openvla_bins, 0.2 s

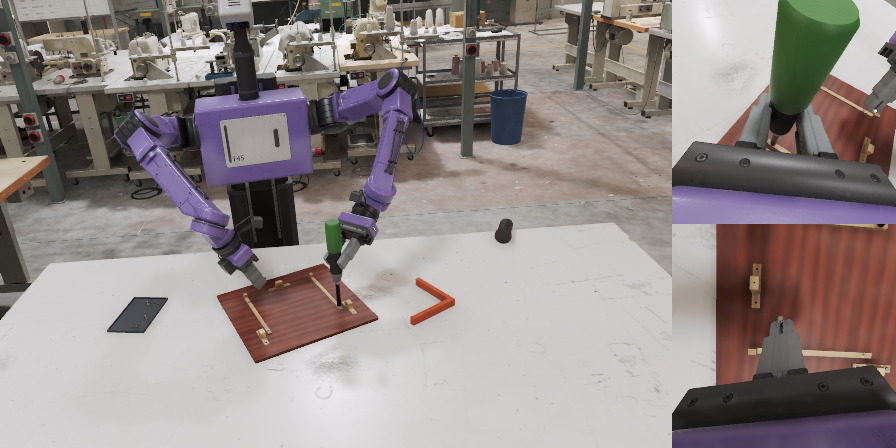R -192 143 1432, 46 70 55, 62 19 -76, 2. L 0 85 1357, -51 77 -38, -78 -22 59, 31. Base. Camera 1562, -7 -90 -43

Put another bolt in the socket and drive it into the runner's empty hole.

158 126 124 146 150 127 0 128 128 128 128 128 128 0 128 128 128
